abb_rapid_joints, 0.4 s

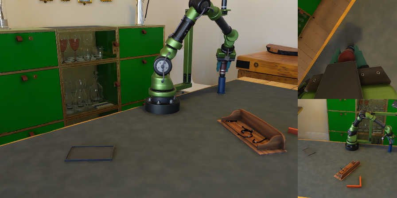R joints -44 27 39 104 -2 49 -77, 23 460 140, -36 29 -89, 69 72 -4, 39. Camera 920 -933 443, -71 65 -29, 68 74 0
MoveAbsJ [-44.5,26.9,39.3,103.6,-2.2,49.5,-77.3], vmax, fine, tool0;
g_MoveTo 39.0;

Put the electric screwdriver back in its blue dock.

MoveAbsJ [-44.5,26.8,39.3,103.6,-2.2,49.5,-77.2], vmax, fine, tool0;
g_MoveTo 62.0;
